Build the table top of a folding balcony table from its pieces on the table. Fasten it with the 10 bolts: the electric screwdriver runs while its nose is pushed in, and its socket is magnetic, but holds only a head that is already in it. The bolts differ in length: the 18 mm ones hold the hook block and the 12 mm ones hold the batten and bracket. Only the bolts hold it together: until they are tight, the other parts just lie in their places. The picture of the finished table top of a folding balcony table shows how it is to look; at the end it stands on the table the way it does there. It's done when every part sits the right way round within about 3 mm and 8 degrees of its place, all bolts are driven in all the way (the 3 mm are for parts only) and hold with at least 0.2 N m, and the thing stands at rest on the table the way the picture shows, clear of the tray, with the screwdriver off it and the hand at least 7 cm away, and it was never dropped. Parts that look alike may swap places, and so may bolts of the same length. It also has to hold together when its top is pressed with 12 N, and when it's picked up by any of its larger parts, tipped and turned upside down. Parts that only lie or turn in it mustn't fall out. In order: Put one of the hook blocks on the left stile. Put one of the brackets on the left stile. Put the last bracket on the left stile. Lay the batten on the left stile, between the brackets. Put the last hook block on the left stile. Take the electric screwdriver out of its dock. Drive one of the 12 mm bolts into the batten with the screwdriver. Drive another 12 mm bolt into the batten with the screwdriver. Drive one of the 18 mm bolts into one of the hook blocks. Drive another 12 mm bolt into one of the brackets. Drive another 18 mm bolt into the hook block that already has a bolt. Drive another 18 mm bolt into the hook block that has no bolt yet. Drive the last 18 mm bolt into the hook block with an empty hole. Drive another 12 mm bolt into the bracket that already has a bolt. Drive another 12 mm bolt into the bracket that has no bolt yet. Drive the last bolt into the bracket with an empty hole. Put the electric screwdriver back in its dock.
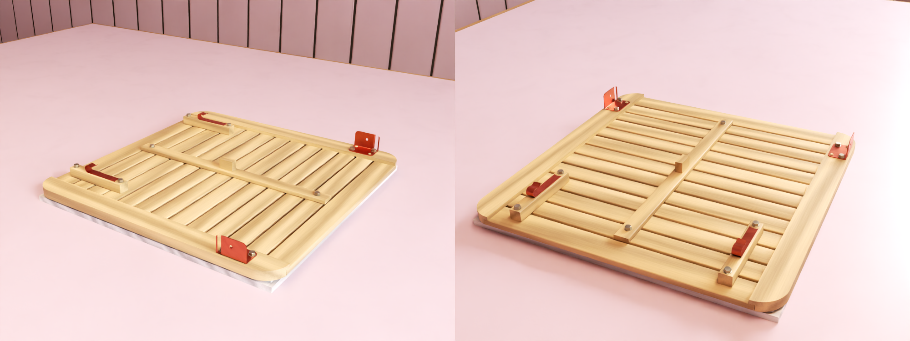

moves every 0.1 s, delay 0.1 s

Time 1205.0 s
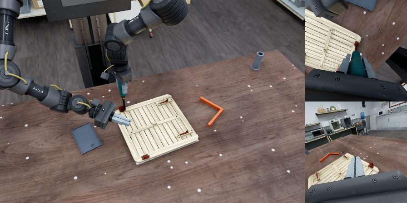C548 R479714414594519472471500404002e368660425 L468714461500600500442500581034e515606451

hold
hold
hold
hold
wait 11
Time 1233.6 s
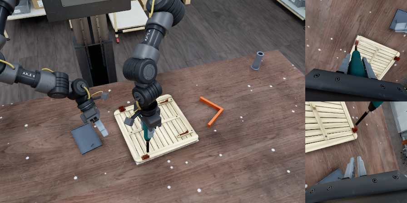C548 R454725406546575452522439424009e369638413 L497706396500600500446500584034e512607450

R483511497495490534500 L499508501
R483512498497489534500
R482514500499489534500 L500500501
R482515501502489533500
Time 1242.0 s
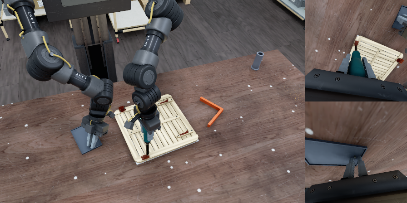C548 R434750409475588459586500448012e409647427 L497712397500600500446500584034e511612450

R501500501
R502500503503500498500
R502501505509500495500 L500501500
R502502505515500491500
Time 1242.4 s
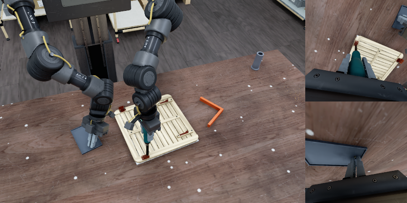C548 R435750410476589461586500448005e408646425 L497712397500600500446500584034e511613450

R502502505520500488500
R502502504522500487500
R502503503521500487500
R502502501516500490504
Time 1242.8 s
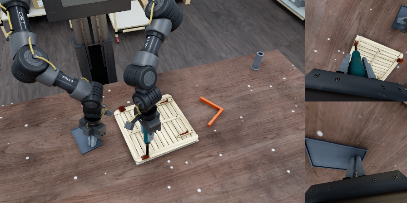C548 R436751412490598485586501448005e395643419 L497712397500600500446500584034e511613450

R501501500509500494500
hold
R499501499
hold
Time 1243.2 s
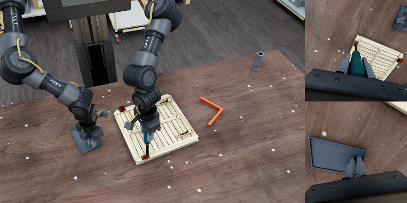C548 R436752412497600496586500448008e391643417 L497712397500600500446500584034e511613450

hold
R499501499500500500497
hold
hold
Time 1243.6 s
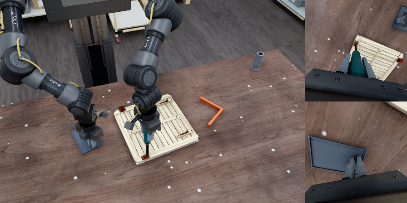C548 R436752411498600496586500448008e390643417 L497712397500600500446500584034e511613450

hold
R500501500500500500497
hold
hold
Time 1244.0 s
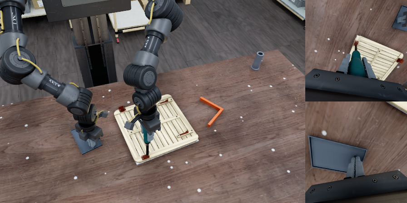C548 R436752411498600496586500448002e390643417 L497712397500600500446500584034e511613450

R500501500500500500504
hold
hold
hold
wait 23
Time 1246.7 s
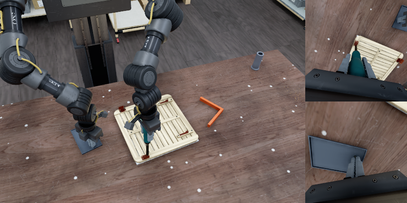C548 R436752411498600496586500448002e390643417 L497712397500600500446500584034e511613450

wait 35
R500497500
R500491500 L499500499
R502481501501501498500 L498500498
R504474502503503495500
R508471505506506488500 L499501500
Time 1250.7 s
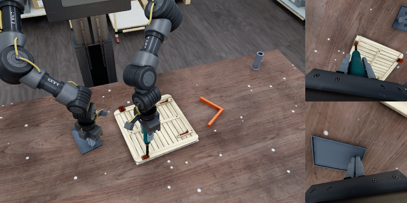C548 R436747412499600496585499448002e387639415 L497712396500600500446500584034e510613450

R513470510509509481500 L500503501
R516472515513511476500 L500504501
R518474517515512474500 L500505500
R519477517517512473500 L500505500
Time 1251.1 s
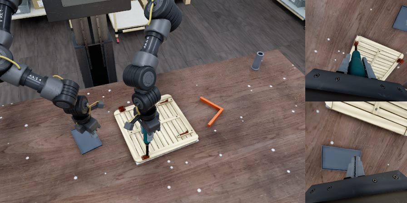C548 R440737415519598505578488439002e374636413 L497712397500600500446500584034e510613450

R520479517519512473500 L500505500
R520480517520511474500
R520481518521511474500
R520482519522510474500
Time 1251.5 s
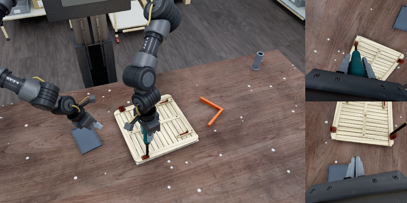C548 R448728422556580523560480422002e353644417 L497713397500600500446500584034e510614450

R519482520523509475500 L500504501
R519482521523507476500
R519482522523506477500
R519484521521505480500 L500504500
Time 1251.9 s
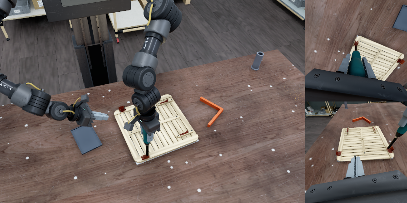C548 R454721429578553533546487412002e348652423 L497713397500600500446500584034e510614450

R518485519517504483500
R515488515512502488500
R512492512507501493500
R508495507 L500504500
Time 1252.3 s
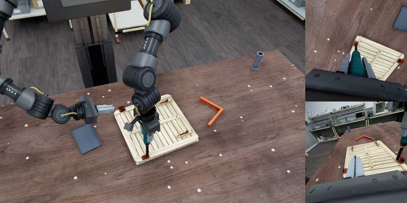C548 R461715436589526538540498408002e347662430 L497713397500600500446500584034e510614450

R504498504501500499500
hold
hold
R500501499 L500504500
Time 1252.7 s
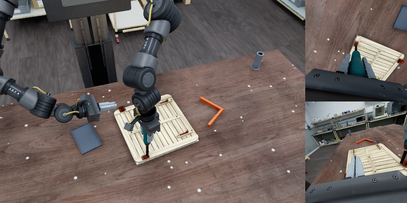C548 R463714438589522539540499408002e348664431 L497713396500600500446500584034e510614450

hold
L500504501
hold
hold
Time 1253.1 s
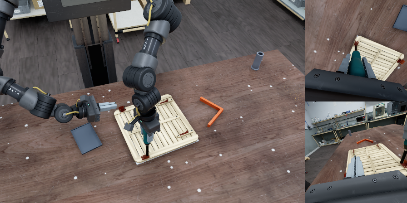C548 R463714438589522539540499408002e348664431 L497714397500600500446500584034e510614450

hold
L500504500
hold
L500505500
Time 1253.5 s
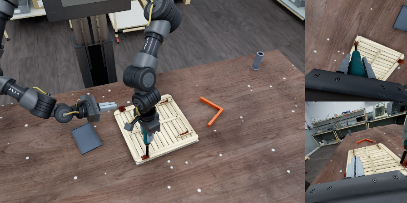C548 R463714438589523539540499408002e348664431 L497714397500600500446500584034e510614450

hold
hold
hold
hold
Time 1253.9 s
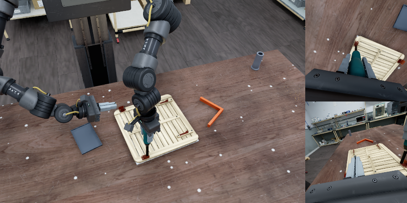C548 R463714438589523539540499408002e348664431 L497714397500600500446500584034e510615450

L500504501
hold
hold
L500504500
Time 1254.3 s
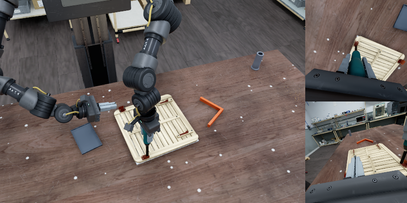C548 R463714438589523539540499408002e348664431 L497714397500600499446500584034e510615450

hold
hold
hold
hold
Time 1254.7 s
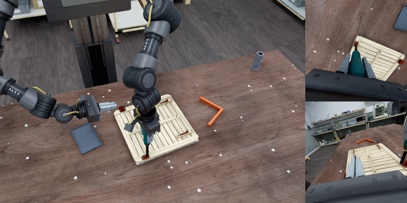C548 R463714438589523539540499408002e348664431 L497714397500600500446500584034e510615450

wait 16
L500502501500499501500
L500499501500496501500
L500496500
L499493500500497500500
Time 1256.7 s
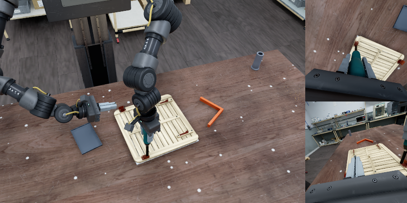C548 R463714438589523539540499408002e348664431 L497714397500600499444500583034e510614450

L499492500
hold
hold
hold
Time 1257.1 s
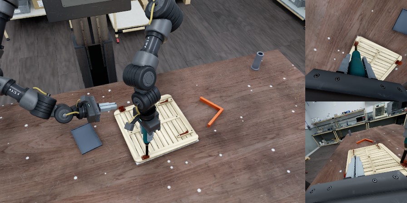C548 R463714438589523539540500408002e348664431 L497712396500600500442500582034e511613450

hold
hold
hold
hold
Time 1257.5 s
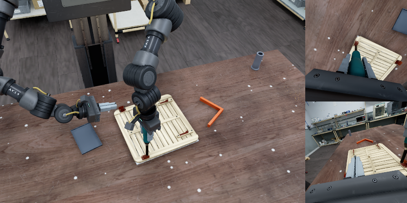C548 R463714438589523539540499408002e348664431 L497712396500600500442500582034e511613450

hold
hold
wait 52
L500497500
L500491500
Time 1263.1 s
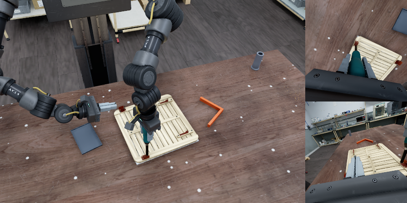C548 R463714438589523539540499408002e348664431 L497712396500600500442500582034e511613450

L500483501
L499472502500499500500
L496464506501498500500
L490456513500494500500
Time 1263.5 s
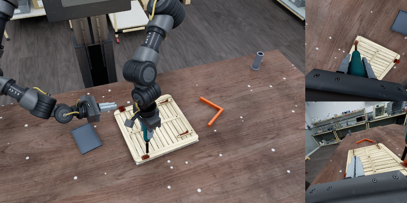C548 R463714438589522539540499408002e348664431 L497707397500600499442500581034e513608450

L483453523500491500500
L477452530500489501500
L473455534501487501500
L470460537501485500500e509471507
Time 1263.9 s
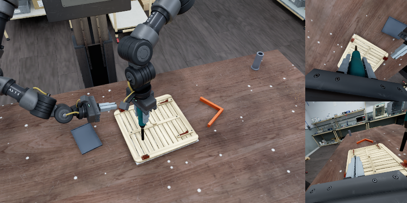C548 R463714438589522539540499408002e348664431 L490687405500600499433500574034e522593453

L467465539501484500500e503472506
L466469540501483500500e498469506
L466472542501483500500e495471505
L467476542501483500500
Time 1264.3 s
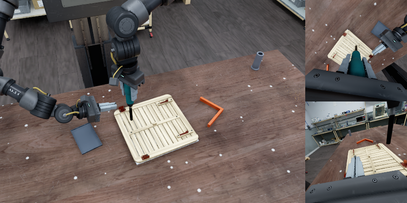C548 R463714438589523539540499408002e348664431 L479676418500600499420500560034e523584455

L468481540501483500500e489479502
L472488535501485501500e487481502
L477495529501488500500
L484503520501491500500
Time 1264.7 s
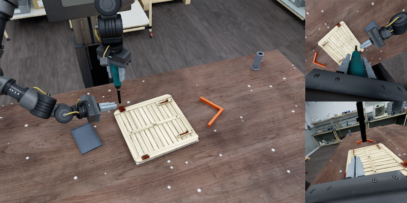C548 R463714438589523539540499408002e348664431 L467668433500600500409500542034e519576456

L490508512
L496510505500497501500
L499508503
L500504501500500500500
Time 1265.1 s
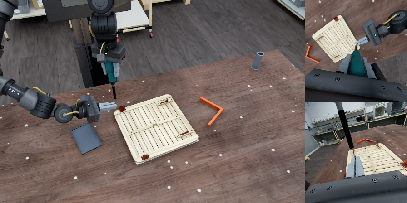C548 R463714438589523539540499408002e348664431 L463671438499600500406499533034e517578455

hold
L500499500
hold
hold
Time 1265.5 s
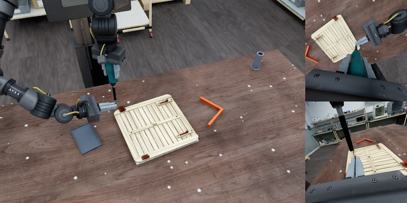C548 R463714438589523539540499408002e348664431 L463672439500600500406500534034e517578455

hold
hold
hold
hold
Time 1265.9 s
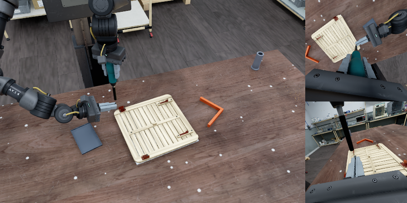C548 R463714438589523539540499408002e348664431 L463672438500600500406500534034e517578455

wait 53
L499501499
L499505497
L499507497
L499507498
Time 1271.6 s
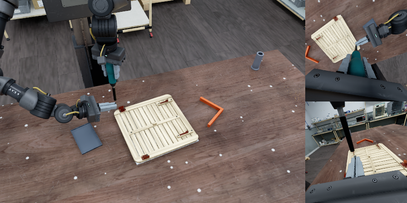C548 R463714438589523539540499408002e348664431 L463673438500600500406500534034e516579455

L499506500
L500505501
L500504501
L500503501
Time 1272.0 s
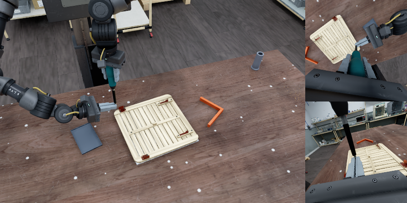C548 R463714438589523539540499408002e348664431 L463676438500600500406500534034e516581454

L500502500500505500500
L500501500500512500500
L500500500500523500500
L499499501500532500500
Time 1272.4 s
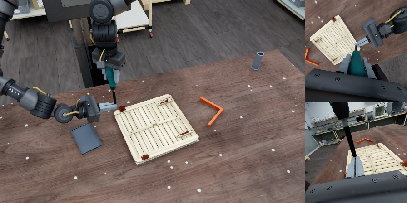C548 R463714438589523539540500408002e348664431 L463677437500600500408500540034e516581454

L499499501500539500500e497491501
L499500501500543501500
L500500501500545501500
L500500501500546501500
